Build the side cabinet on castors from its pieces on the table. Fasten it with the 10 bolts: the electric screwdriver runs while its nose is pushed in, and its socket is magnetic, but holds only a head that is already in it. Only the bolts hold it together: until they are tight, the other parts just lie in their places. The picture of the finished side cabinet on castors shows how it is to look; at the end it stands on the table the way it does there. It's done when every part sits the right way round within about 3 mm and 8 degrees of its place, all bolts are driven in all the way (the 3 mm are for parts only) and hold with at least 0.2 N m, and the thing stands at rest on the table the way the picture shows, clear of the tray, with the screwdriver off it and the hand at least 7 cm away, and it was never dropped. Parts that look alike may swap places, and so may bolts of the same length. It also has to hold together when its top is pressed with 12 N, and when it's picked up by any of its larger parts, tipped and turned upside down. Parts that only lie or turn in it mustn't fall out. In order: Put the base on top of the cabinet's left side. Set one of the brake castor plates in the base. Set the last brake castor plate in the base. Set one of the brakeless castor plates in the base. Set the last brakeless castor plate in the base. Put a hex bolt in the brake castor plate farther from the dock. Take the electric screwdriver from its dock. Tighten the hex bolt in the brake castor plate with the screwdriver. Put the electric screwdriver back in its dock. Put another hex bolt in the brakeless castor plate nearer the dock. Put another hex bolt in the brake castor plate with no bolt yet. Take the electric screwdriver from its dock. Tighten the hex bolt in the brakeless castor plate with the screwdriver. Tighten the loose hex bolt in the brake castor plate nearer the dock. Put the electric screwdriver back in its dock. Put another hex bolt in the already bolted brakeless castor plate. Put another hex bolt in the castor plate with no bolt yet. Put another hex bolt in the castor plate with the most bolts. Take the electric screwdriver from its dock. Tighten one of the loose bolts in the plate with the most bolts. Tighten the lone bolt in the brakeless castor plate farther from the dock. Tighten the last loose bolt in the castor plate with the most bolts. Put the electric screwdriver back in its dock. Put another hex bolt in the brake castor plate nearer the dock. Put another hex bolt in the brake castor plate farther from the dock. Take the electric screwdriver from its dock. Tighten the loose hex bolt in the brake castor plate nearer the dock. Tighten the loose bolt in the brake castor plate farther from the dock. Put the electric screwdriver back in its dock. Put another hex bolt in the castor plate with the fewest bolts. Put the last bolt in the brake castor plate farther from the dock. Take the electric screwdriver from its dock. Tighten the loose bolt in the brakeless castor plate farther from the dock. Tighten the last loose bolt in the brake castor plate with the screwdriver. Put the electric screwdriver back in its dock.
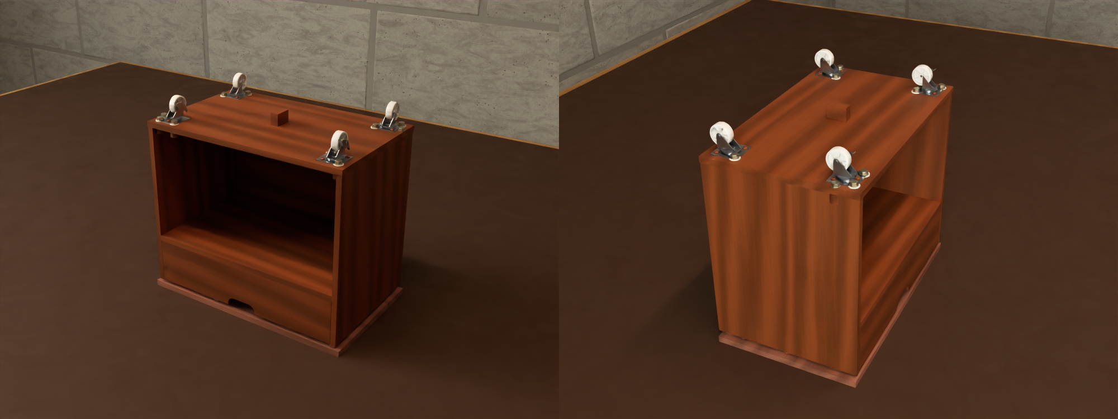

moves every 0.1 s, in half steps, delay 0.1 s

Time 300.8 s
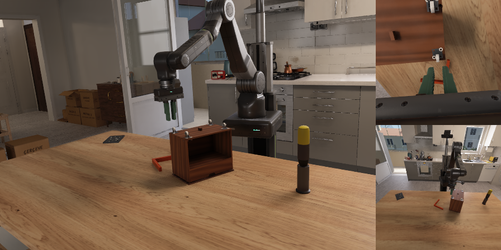C512 R479563564501600501414501449015e539456614

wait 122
B502496500
B507486500
B513473500
B519462500
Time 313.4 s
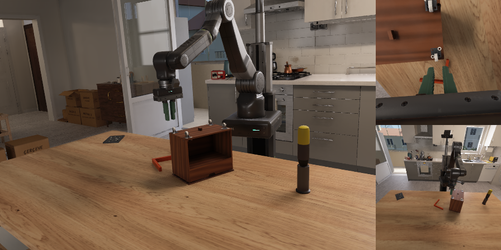C512 R477563564500600501414501449015e536457614

B523453500
B524449499
R500498503 B524449499
B523453500
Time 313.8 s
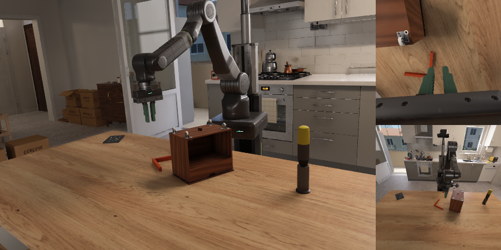C512 R454563565501600501414501449015e514457614

B520460500
B514470500
B508483500
hold
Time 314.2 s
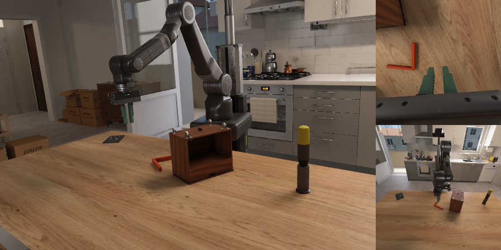C512 R434563565501600501414501449015e495456615

hold
hold
hold
hold
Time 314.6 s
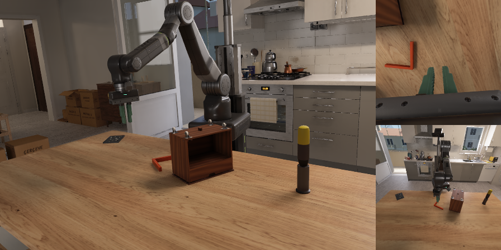C512 R433563565501600501414501449015e494456615

hold
hold
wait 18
R502494504500500500507
R499480512502498501500
